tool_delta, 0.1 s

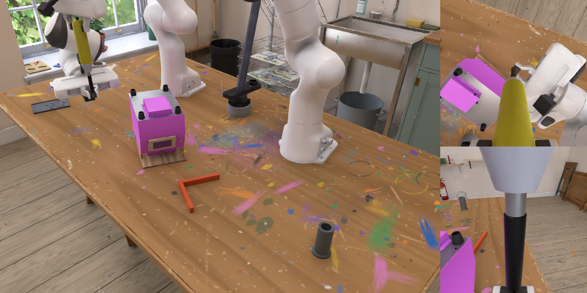R -397 497 1080, 51 16 -84, -86 0 -52, 1. L -393 284 1068, 1 100 2, -88 0 47, 34. Camera 735, 0 54 84, 100 0 0

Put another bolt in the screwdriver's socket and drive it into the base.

R501500500500500500499 L499501501500500511466
